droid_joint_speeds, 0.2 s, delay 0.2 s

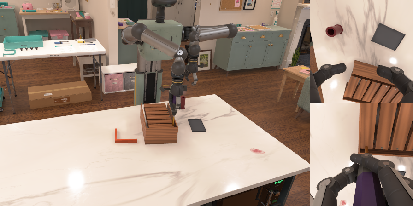R joints 111 11 -129 65 -65 31 -29, 672 -149 1004, 4 0 -100, -99 13 -4, 23, tips 0 -10 144, 23 -9 141, 0 31 146, -23 -9 141. L joints 106 28 -96 122 -84 13 5, 416 90 1022, 0 0 -100, 100 1 0, 50, tips 0 35 130, 23 -100 131, 0 -33 132, -23 -102 129. Torso joints 755. Base. Camera 1864 -816 1729, -81 36 -46, 38 92 5

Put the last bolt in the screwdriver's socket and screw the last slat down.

[0.00, 0.00, 0.00, 0.00, 0.00, 0.00, 0.00, 0.93, 0.000, 0.000, 0.000, 0.000, 0.000, 0.000, 0.000, 0.000, 0.000, 0.000, 0.000, 0.000, 0.00, 0.00, 0.00, 0.00, 0.00, 0.00, 0.00, 0.60, 0.000, 0.000, 0.000, 0.000, 0.000, 0.000, 0.000, 0.000, 0.000, 0.000, 0.000, 0.000, 0.000, 0.000, 0.000, 0.00]
